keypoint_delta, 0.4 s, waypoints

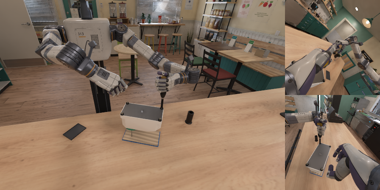R -108 326 530, 11 91 40, 96 0 -27, 17, tips 17 24 107, 17 70 108, 7 43 74, -10 40 66, -22 39 59. L 58 313 640, -96 3 27, 27 -3 96, 0, tips 68 -94 80, 22 -50 79, 5 -48 79, -12 -47 79, -29 -52 80. Base. Camera 687, 1 55 84, 100 -2 0

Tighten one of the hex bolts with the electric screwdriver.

R501500499496501502504501500t500500500i500500500m500500500l500500500 L500506500499498500500498500t496499500i500500497m500500498r500500497l500500499 B500500500
